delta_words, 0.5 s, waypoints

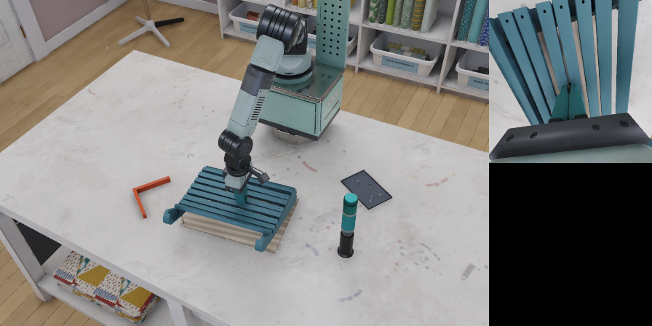R -94 1166 1056, 0 100 0, -40 -1 -92, 5. Camera 1272, -5 69 72, 100 7 0

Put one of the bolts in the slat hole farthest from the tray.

R right 2 up 24 near 2 tipaway 0 close 5
